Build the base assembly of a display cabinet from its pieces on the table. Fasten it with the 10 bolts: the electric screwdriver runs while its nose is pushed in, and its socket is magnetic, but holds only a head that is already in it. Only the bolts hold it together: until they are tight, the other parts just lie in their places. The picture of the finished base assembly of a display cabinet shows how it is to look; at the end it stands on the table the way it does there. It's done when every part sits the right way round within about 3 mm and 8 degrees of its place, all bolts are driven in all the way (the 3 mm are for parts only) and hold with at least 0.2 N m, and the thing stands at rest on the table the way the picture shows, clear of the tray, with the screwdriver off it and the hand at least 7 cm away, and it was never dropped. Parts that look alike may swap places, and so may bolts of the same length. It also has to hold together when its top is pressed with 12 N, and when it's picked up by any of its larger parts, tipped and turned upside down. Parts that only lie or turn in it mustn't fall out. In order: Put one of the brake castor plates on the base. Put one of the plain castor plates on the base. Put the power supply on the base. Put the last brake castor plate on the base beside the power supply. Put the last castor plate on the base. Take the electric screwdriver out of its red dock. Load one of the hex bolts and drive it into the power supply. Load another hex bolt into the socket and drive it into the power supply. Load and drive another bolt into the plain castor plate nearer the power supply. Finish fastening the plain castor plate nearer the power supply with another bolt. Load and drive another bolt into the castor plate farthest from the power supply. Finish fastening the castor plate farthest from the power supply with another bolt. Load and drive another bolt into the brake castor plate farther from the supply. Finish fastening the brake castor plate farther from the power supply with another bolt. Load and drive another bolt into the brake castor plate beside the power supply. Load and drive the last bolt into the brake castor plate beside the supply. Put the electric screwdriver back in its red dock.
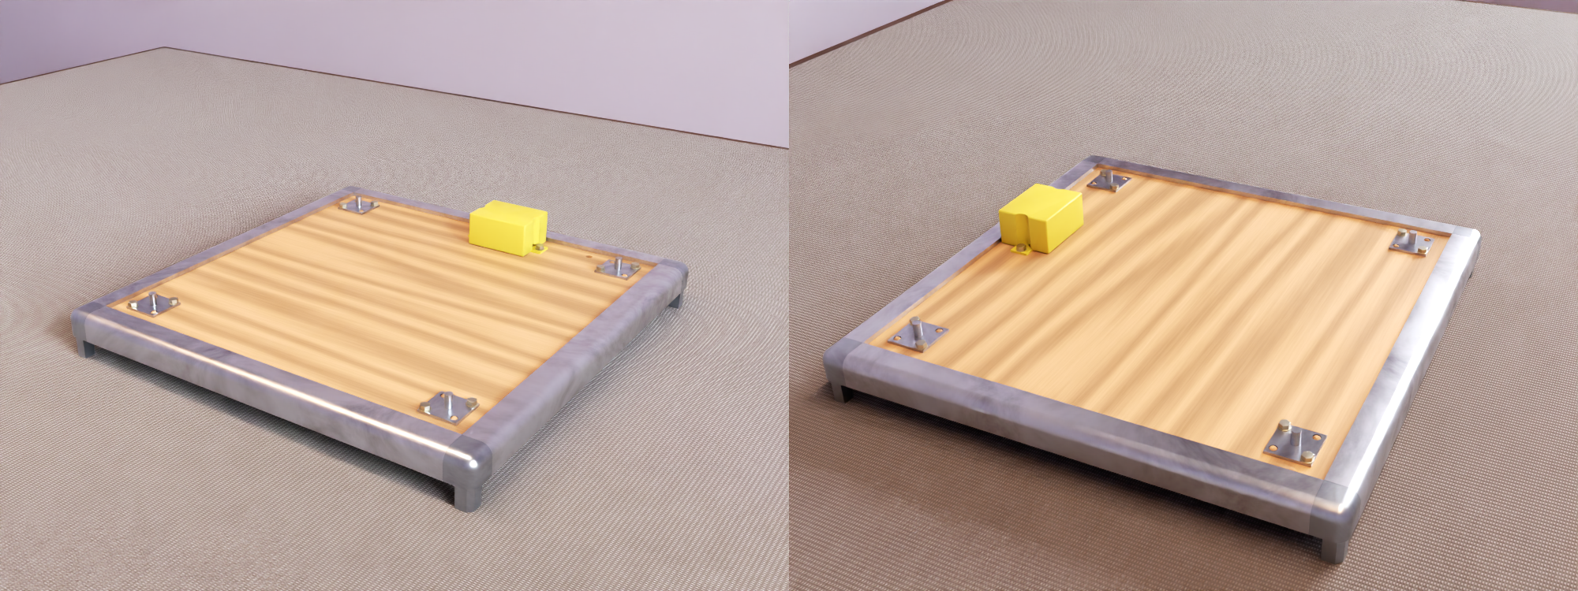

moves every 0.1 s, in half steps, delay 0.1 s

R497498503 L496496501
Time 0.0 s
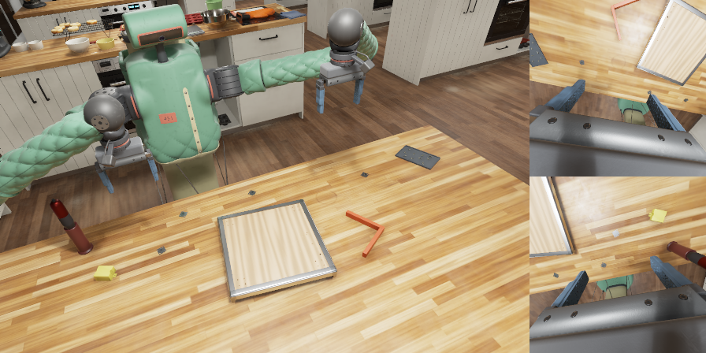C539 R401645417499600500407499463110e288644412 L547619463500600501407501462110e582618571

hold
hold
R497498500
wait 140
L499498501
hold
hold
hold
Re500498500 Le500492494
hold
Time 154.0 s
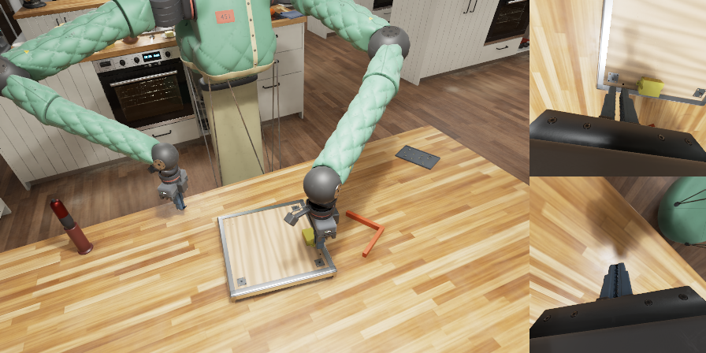C539 R415697450501600500530500596004e307582476 L531684396502600500480501598009e591586500

R577456479500546500500 L569494578500494503500
R588478471500560500500 L570500579501492501500
R591496471500566500500 L572502581503490500500e564498552
R588502474500566500500e579536441 L569498578501488499500
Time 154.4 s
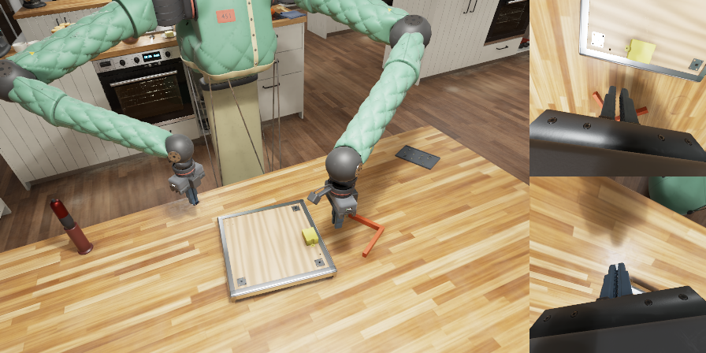C539 R433691445500600501565499576004e319586466 L545684412501600499475501597009e609583513

R585502474499566501500 L570494579500488500500
R587500472499566501500 L573492579500488500500
R587502475499562499500 L577496581501486501500e557496565
R571502479499550499500 L575498581501486501500
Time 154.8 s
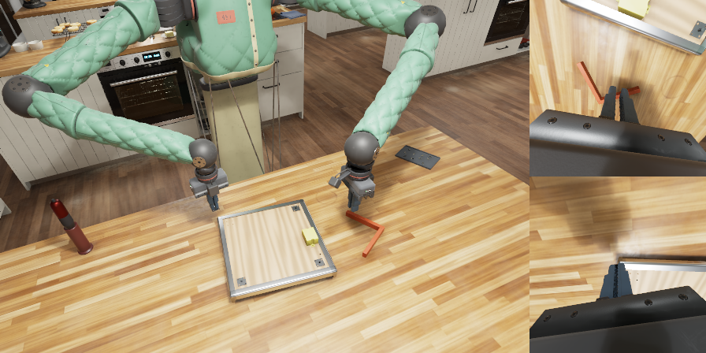C539 R451693439500600500592500538004e334593457 L560684429501600499466501594009e624580529

R546500484500534500500 L573496579500488500500
R523498492500518500500 L572496584501488499500e547494569
L572496584501486499500
L566496578500486500500
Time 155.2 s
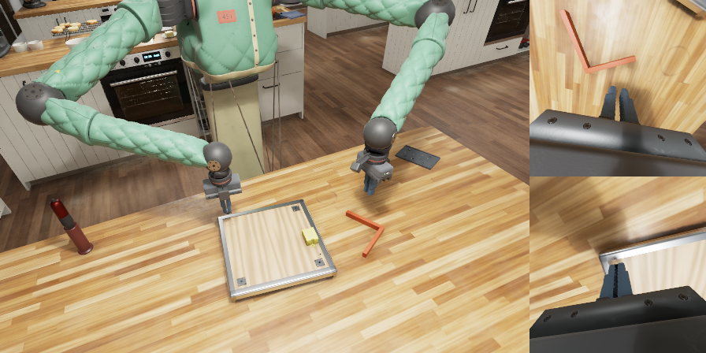C539 R457693436500600500597500523004e339596454 L576683445501600500457501590009e636577546

L568498579501488501500e538498572
L573496579501488501500
R501498501 L572498578500488500500
L570500579500486500500e528494576
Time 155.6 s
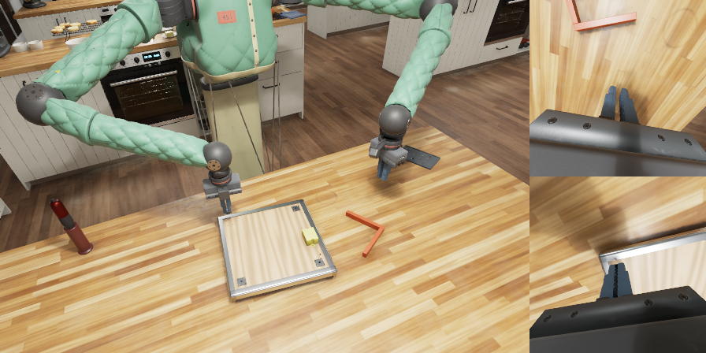C539 R457693436500600500597500523004e339596454 L591683462501600500449501586009e645576565

L568498579500486500500
L567498582501486499500
L565500579501488499500
L569498578500488500500e517492575
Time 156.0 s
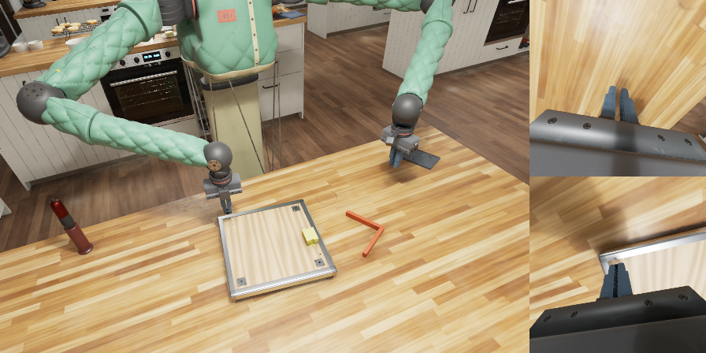C539 R457693436500600500597500523004e339596454 L605684479501600500440501580009e650574584

L570498577500488500500
L572498578500486500500
L570502582501486501500
L570500585500488500500
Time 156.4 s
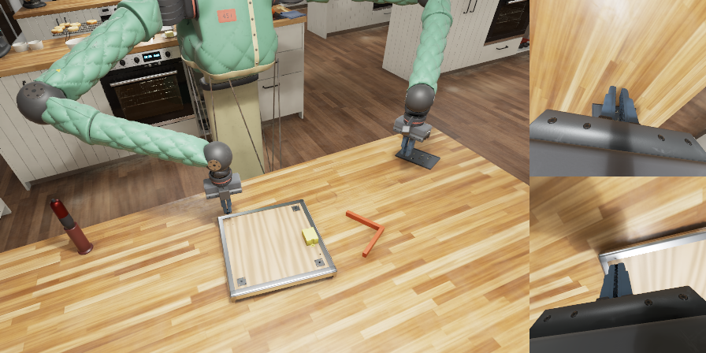C539 R458693436500600500597500523004e339596454 L620684495501600500433500574009e653571604

L567498585501490499500
L566496584501492499500
L562496576500494500500
L550496558500496500500
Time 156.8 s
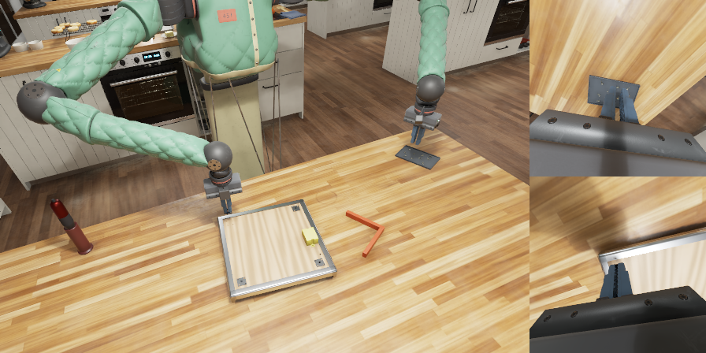C539 R458693437500600500597500523004e339596454 L635684512501600500429500570009e653569623

L533496538
L515496519
hold
hold
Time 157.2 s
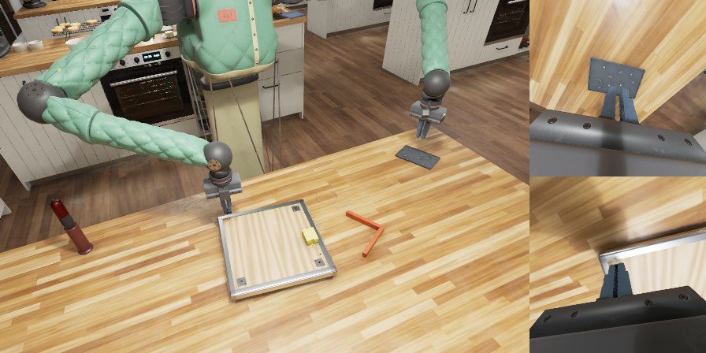C539 R458693436500600500597500523004e339596454 L639684517501600500428500569009e652569628

hold
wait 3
L499496501
hold
hold
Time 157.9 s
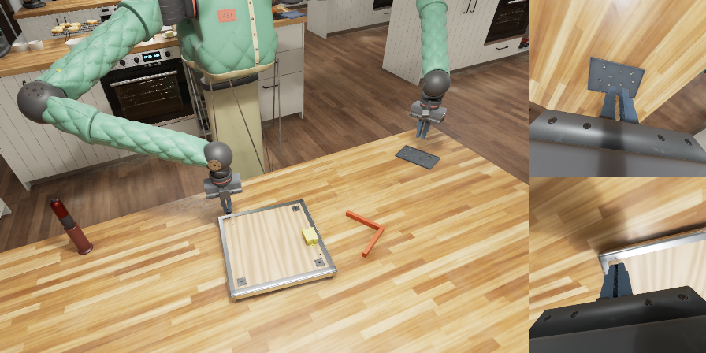C539 R458693436500600500597500523004e339596454 L639684517501600501428500569009e652569628

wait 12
R497500500
R500516492499502499500
R502532482
R500536483500502500500
